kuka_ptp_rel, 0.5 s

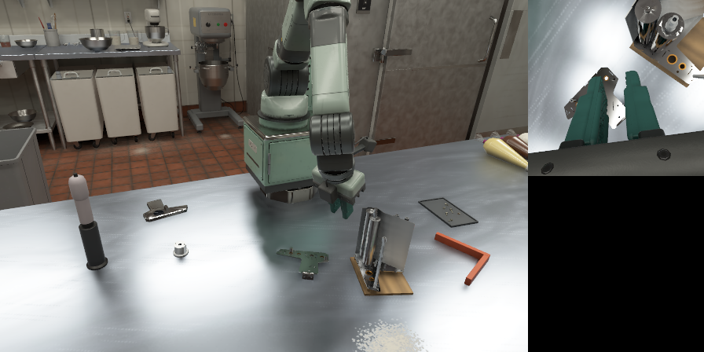R joints 11 42 -4 105 23 55 33, 410 -65 172, -26 36 -90, 89 44 -8, 20. Camera 975 -466 579, -84 32 -44, 35 94 1

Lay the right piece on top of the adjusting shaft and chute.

PTP_REL {A1 7.26, A2 14.74, A3 4.50, A4 -8.73, A5 -3.35, A6 3.01, A7 -17.64}
